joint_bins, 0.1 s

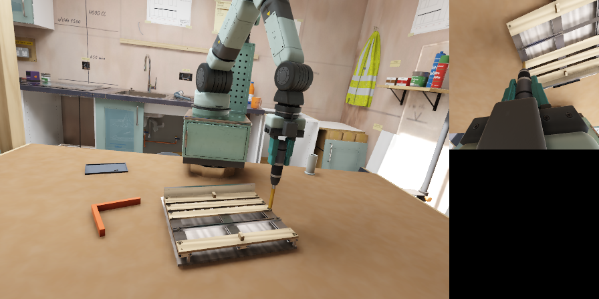R joints -25 33 2 115 -2 32 22, 385 165 950, 0 0 -100, 12 -99 0, 31. Camera 1062 -43 1160, -96 8 -27, 5 99 11

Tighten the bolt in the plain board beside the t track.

128 128 128 129 128 127 128 1
